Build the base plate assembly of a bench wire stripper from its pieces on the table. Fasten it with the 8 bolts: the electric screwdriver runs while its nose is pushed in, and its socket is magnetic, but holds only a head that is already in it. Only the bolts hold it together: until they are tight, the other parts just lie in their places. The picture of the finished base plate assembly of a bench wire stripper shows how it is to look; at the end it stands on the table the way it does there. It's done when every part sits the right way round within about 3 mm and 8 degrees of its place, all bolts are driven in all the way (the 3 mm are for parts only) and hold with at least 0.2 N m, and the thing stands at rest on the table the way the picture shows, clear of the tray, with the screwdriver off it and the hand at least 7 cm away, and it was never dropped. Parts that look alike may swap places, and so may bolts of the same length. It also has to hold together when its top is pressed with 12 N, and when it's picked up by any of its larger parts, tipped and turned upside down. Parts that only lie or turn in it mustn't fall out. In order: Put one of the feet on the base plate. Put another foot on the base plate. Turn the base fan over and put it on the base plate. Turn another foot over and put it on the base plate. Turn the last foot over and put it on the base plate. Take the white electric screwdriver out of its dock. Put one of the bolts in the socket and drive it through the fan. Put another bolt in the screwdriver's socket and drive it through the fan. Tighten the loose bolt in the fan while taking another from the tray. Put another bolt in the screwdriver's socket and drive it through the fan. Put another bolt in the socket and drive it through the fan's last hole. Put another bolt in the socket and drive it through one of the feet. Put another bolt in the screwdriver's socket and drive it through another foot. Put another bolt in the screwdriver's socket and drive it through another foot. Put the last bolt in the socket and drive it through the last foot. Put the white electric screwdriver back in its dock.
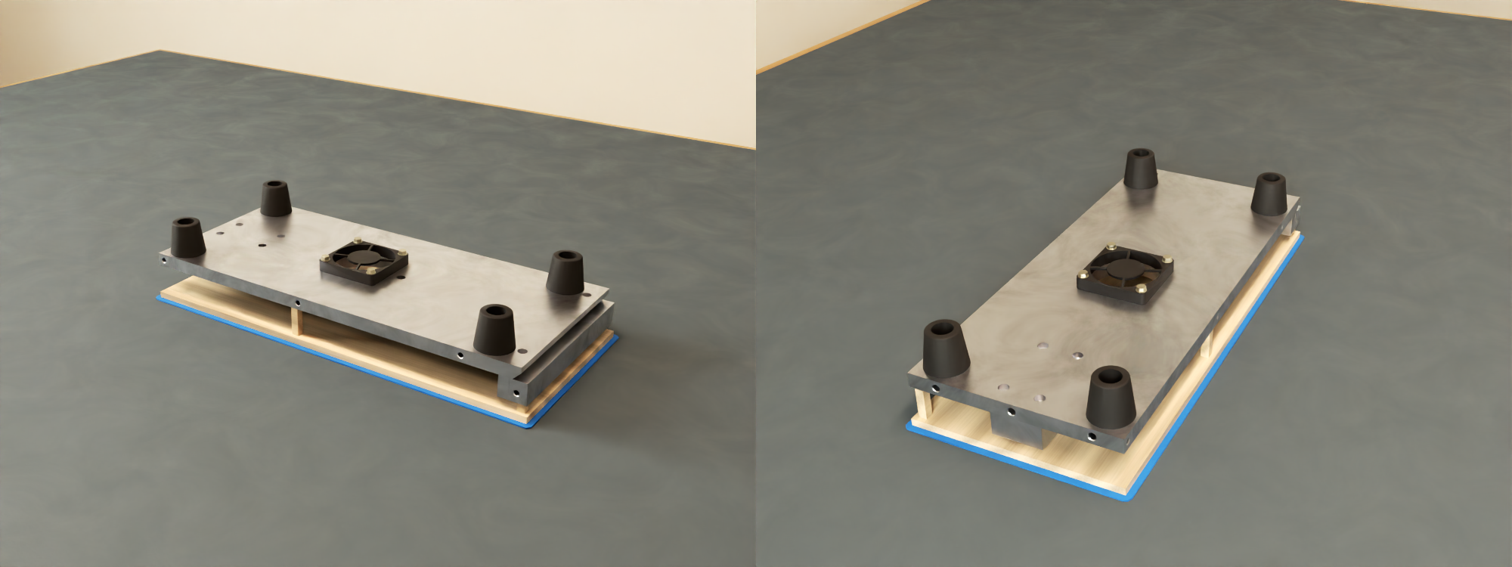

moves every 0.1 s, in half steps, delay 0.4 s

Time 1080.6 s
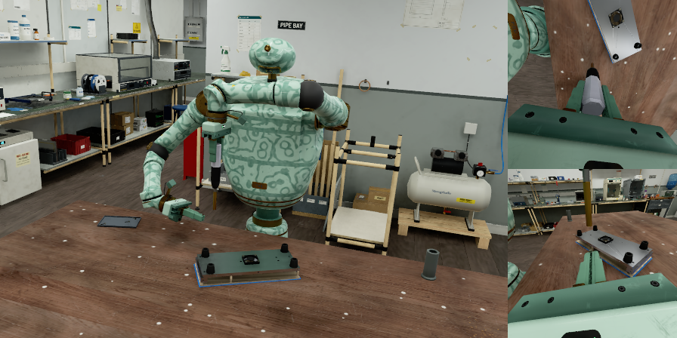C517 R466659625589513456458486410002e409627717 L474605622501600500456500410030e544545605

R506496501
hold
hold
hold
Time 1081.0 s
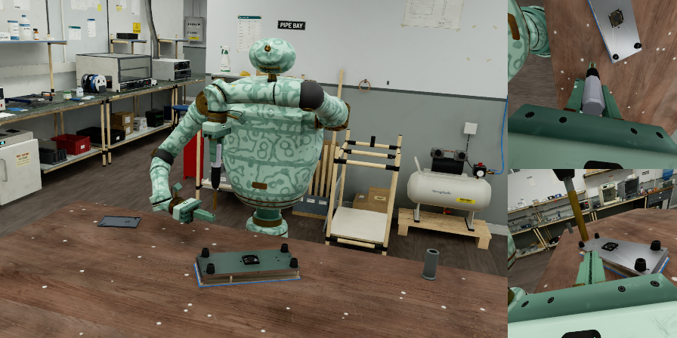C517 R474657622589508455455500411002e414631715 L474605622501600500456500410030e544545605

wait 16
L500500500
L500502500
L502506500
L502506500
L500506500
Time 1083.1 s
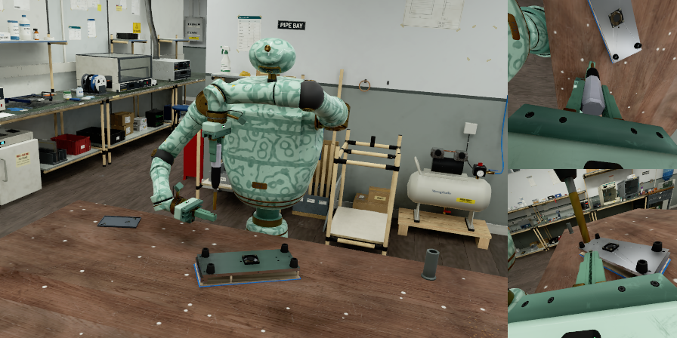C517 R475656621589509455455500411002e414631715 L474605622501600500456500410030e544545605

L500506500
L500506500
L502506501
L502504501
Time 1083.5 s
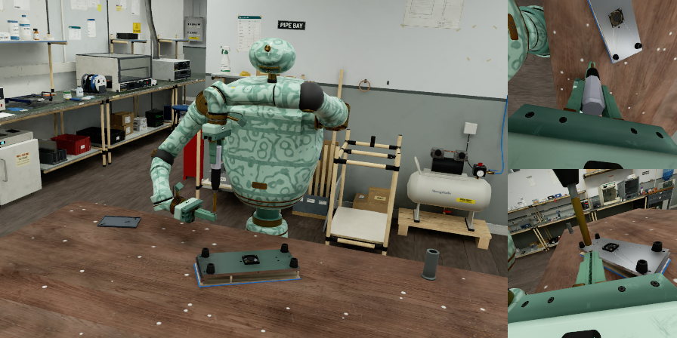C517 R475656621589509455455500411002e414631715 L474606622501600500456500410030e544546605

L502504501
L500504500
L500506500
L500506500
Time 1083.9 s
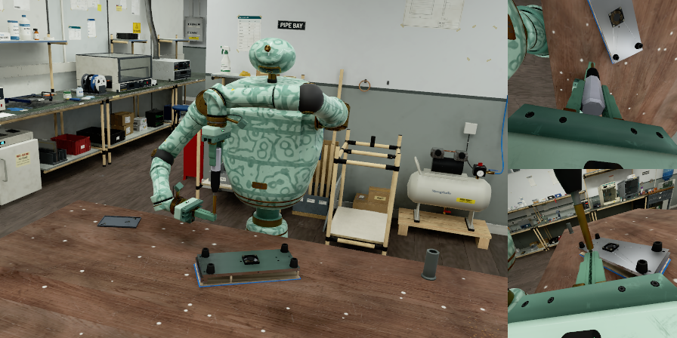C517 R475656621589509455455500411002e414631715 L474608622501600500455500410030e544547604

L500508500
L500508500
L500508500
hold
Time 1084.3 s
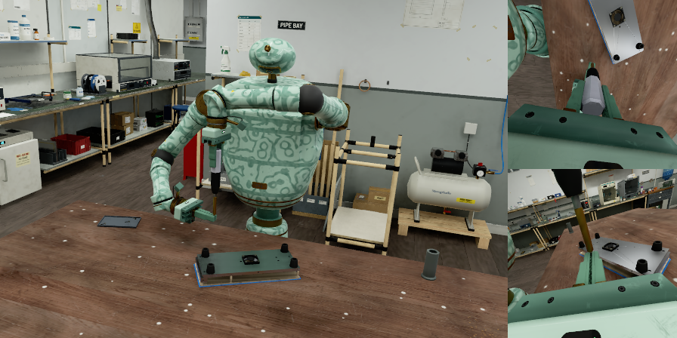C517 R475657622589509455455500411002e414631715 L474609622501600500456500410030e544548604

hold
hold
hold
hold
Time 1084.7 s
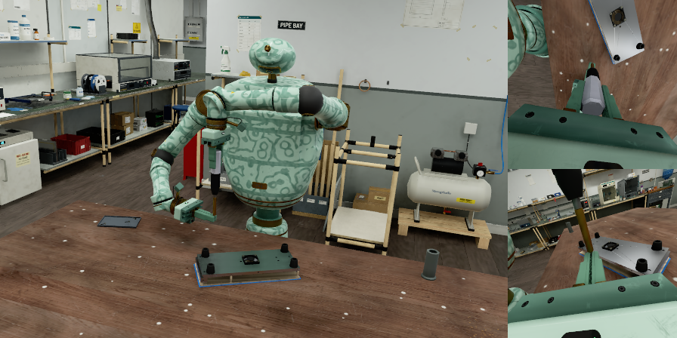C517 R475657621589509455455500411002e413631715 L474610622501600500456501410030e544549604

hold
hold
hold
hold
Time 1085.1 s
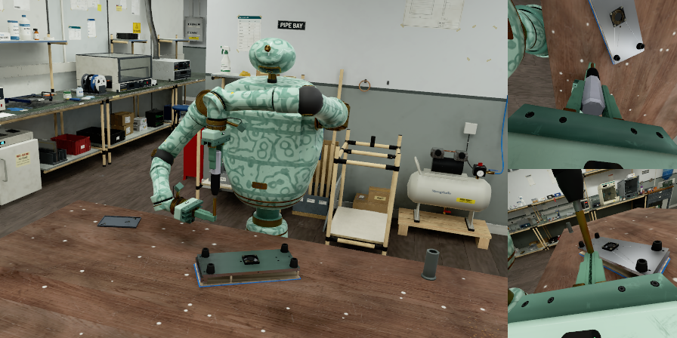C517 R475657621589509455455500411002e413631715 L474611622501600500456501410030e544549604

hold
hold
hold
hold
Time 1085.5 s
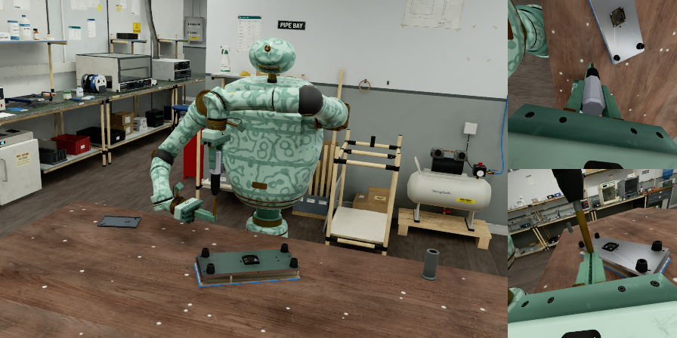C517 R475657621589509455455500411002e414631715 L474611622501600500456501410030e544549604

hold
hold
hold
hold
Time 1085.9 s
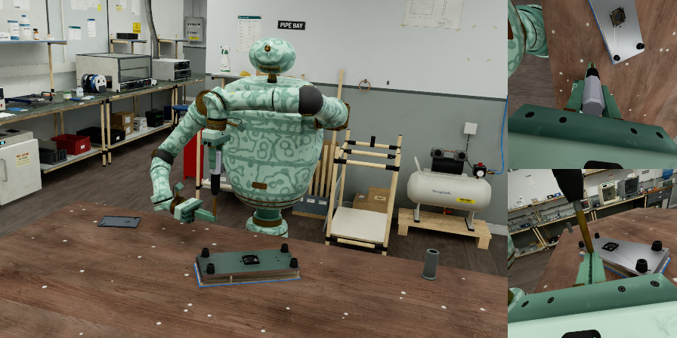C517 R475657621589509455455500411002e413631715 L474611622501600500456501410030e544549604

hold
hold
hold
hold
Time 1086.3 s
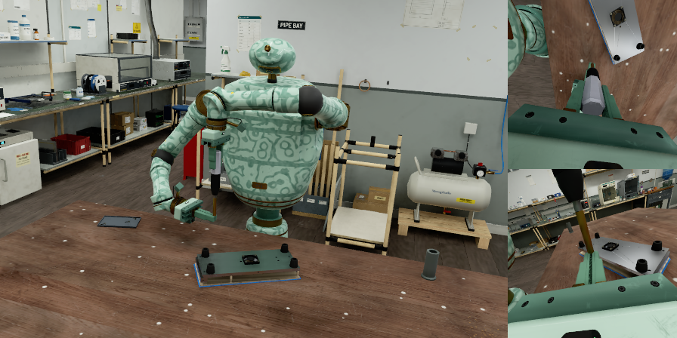C517 R475657621589509455455500411002e414631715 L474611622501600500456501410030e544549604

hold
hold
hold
hold
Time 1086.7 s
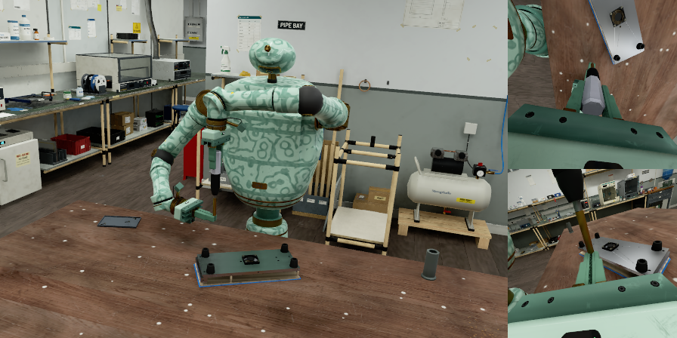C517 R475657621589509455455500411002e414631715 L474611622501600500456501410030e544549604

hold
hold
hold
hold
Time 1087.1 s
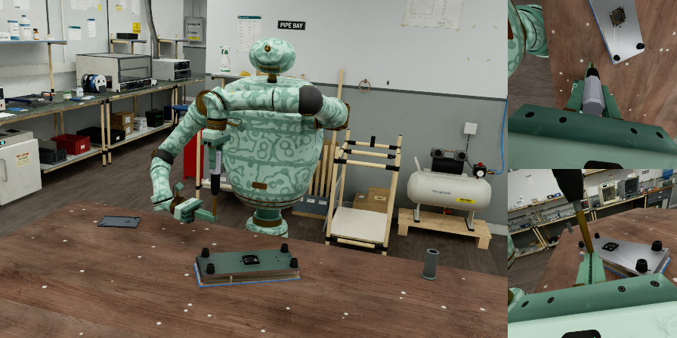C517 R475657621589509455455500411002e414631715 L474611622501600500456501410030e544549604

hold
hold
hold
hold
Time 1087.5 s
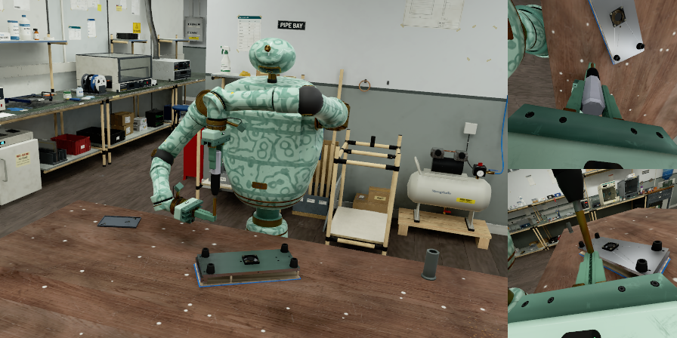C517 R475657621589509455455500411002e414631715 L474611622501600500456501410030e544549604

R502496501500498500515
R502496501500498500508
R500496500 L500504502
hold
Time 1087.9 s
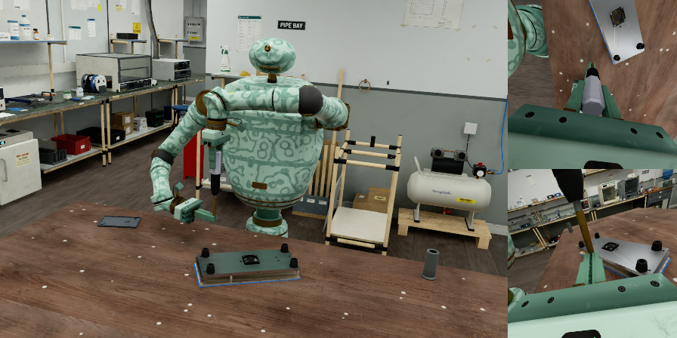C517 R475657621589509455455500411002e413631715 L474611622501600500456501410030e544549604

hold
hold
hold
hold
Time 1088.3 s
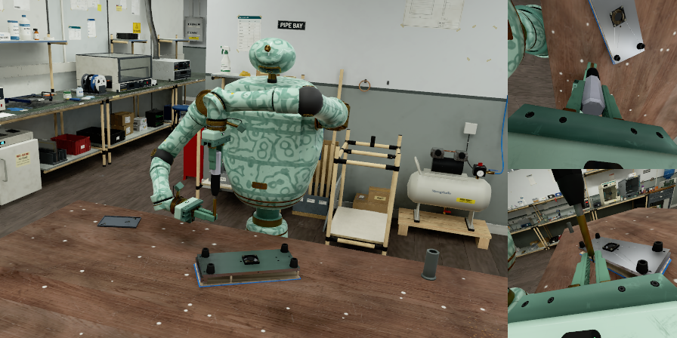C517 R475656621589509456455500411011e413631714 L474611622501600500456501410029e544549604

L500494500
R499500504 L502482501
R494498508 L502468501
R479498513 L503458497500498500500
R459496518 L502458491500494500500
R443496528501500506500 L501470471500484500500
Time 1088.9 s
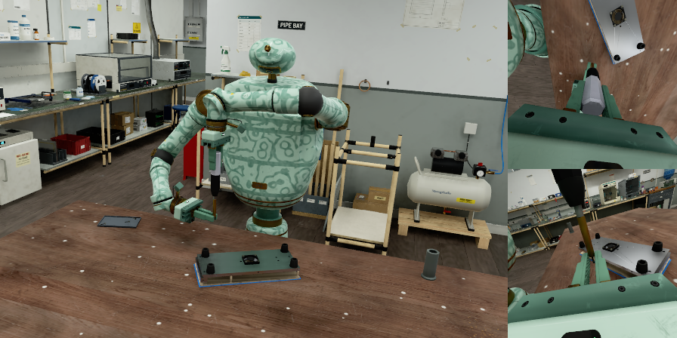C517 R475656621589509456455500410011e413631714 L474611622501600500456501410029e544550604

R433496537502500518500 L501486444500468500500
R426500541506498532500 L503502419500454500500
R422504544508496543500 L507516402498446500500
R421508546510494551500 L508522397498444500500
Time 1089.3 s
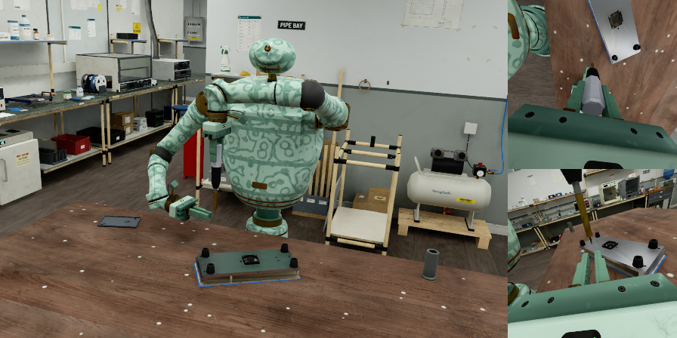C517 R469656625589510456455500411010e411629717 L475604620501600500458500409029e545545605

R417510549512494557500 L505524400498444500500
R414512552514492556500 L504528406498446500500
R412512554514490556500 L504530413498448500500
R414514554516490556500 L504534415500450500500
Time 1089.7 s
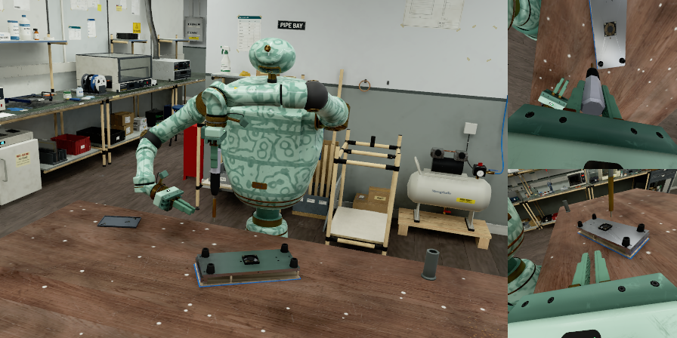C517 R452656634584534458458493410010e400615724 L475605602501600500492501400029e547545604

R414516554515488554500 L503534417500452500500
R413520556517486553500 L504536431498460500500
R409522559520486555500 L503538452498472500500
R407522558519486553500 L502534475498484500500
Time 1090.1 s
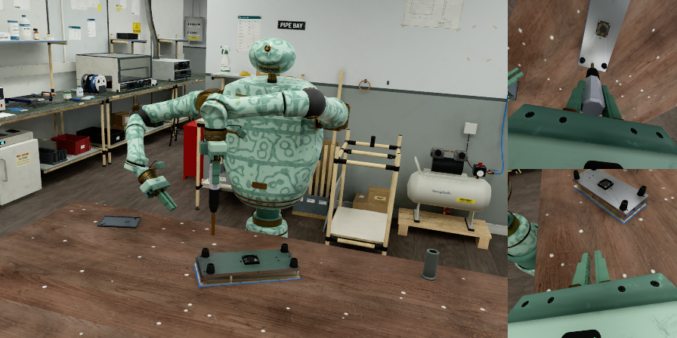C517 R434659644564570467468486406010e389591727 L476612582501600501531500405029e546550603

R406524556521486551500 L501524494
R407528551520484547500 L500512500
R408528547518484541500
R416532545513486530500
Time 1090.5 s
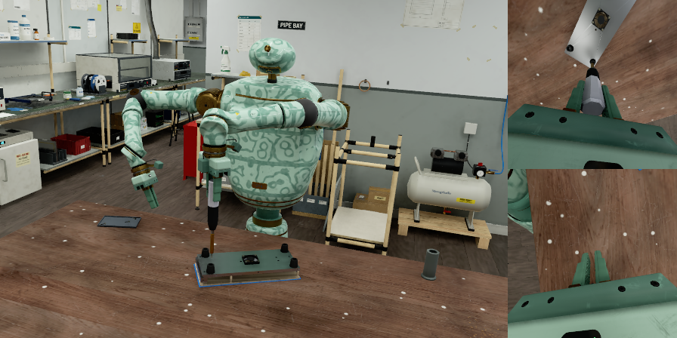C517 R415663656534593483482488402010e386574726 L477620569500600501554501416029e541559603

R426536543506488517500
R444540534504490507500
R468544522501494504500
R486540512500496502500
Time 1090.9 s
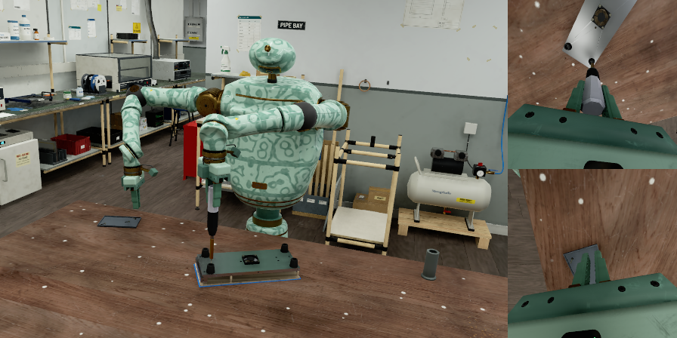C517 R395668666504600497496497400010e386571726 L477623569500600500555500417029e540561603

R495528503 L500496502
R500514500
hold
R500500502
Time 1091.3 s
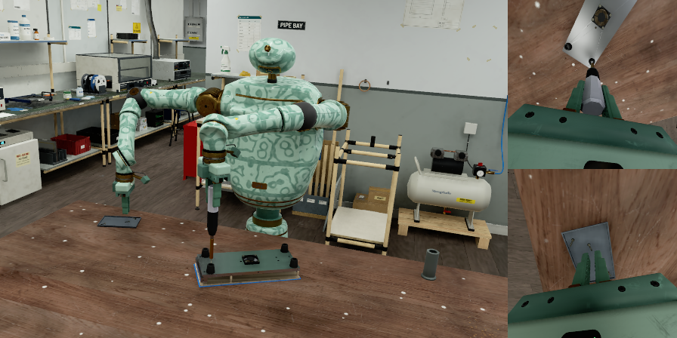C517 R385677672499600499502499400010e386573727 L477623569500600500555500417029e540561603

hold
hold
hold
hold
hold
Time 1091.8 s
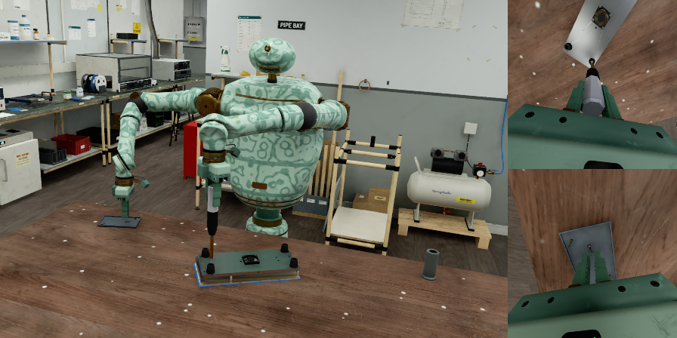C517 R385680673499600500503500400010e387577727 L477623569500600500555500417029e540561603

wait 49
L500498502
L500502502
L500504502
L500506500
L500508498
L500508498
L500506500
L500506500
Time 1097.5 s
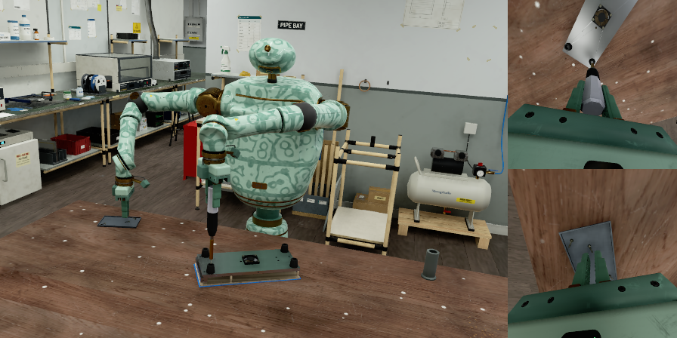C517 R385680673499600500503500400010e387577727 L476624569500600500555500417029e540561603

L498508500
L499508502
L500506502
L502504501
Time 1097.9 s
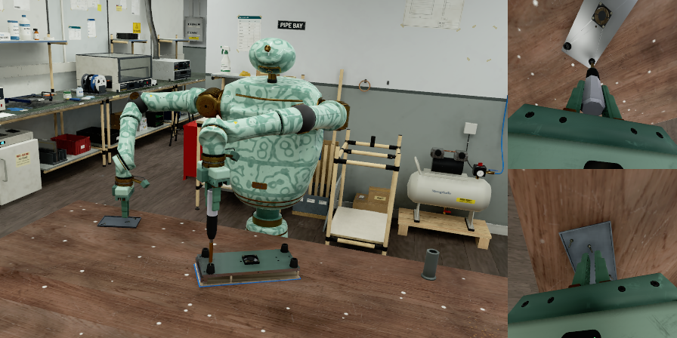C517 R385680673499600500503500400010e387577727 L476626568500600500555500417029e539563604

L502504501
L500496502
hold
L500498500
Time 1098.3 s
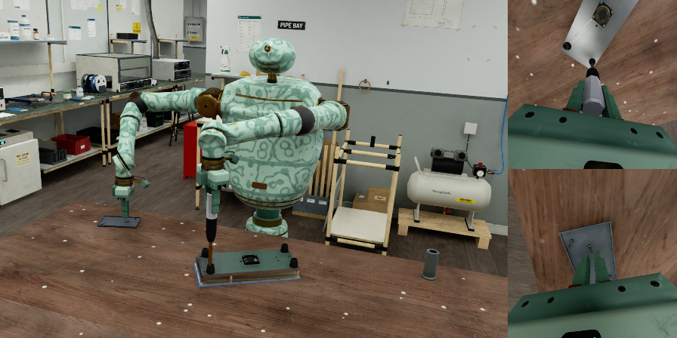C517 R385680673499600500503500400010e387577727 L476628568500600500555500417029e539565604

hold
hold
hold
hold
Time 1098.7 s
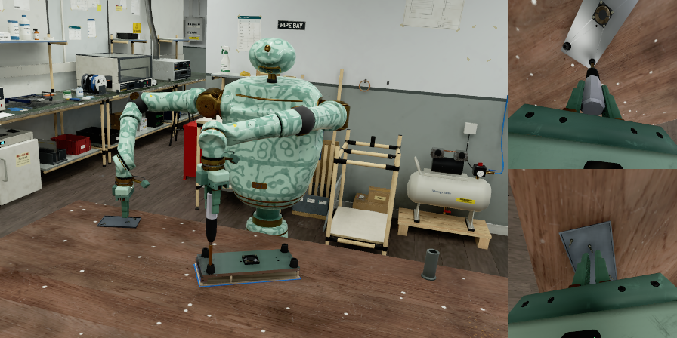C517 R385680673499600500503500400010e387577727 L476628568500600500555500417029e539564604

hold
L502498501
L503502503
L503506505
L503508505
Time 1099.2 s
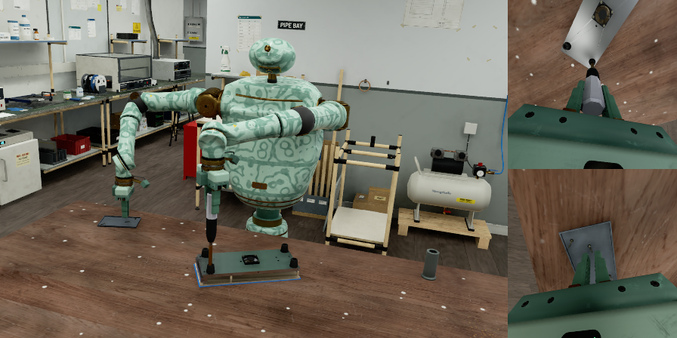C517 R385680673499600500503500400010e387577727 L476628568500600500555500417029e539565604

L501506504
L500504500
L500506498
L501506498
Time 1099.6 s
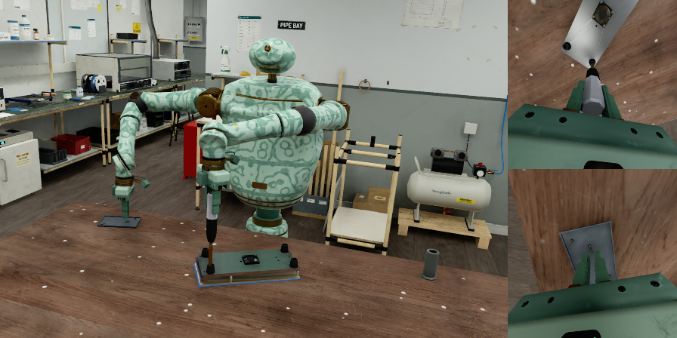C517 R385680673499600500503500400010e387577727 L476629569500600499555500417029e540564603

L503506497
L506506499
L507506502
L505506505
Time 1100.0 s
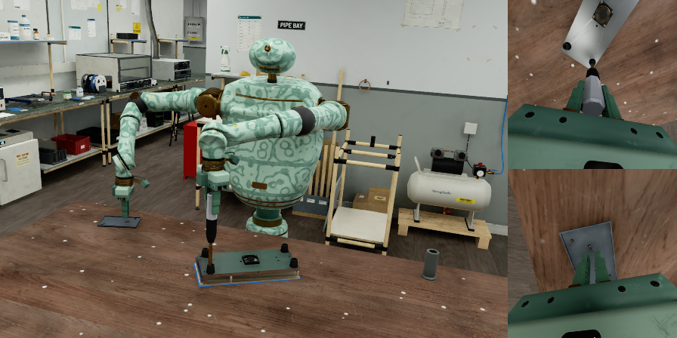C517 R385680673499600500503500400010e387577727 L476629569500600500555500417029e539565603

L503506505
L499506504
L497506503
hold
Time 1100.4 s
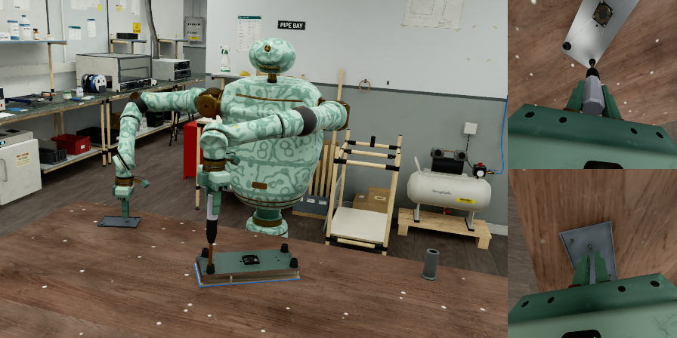C517 R385680673499600500503500400010e387577727 L476629569499600500555501417029e540565603

L504506499
hold
hold
hold
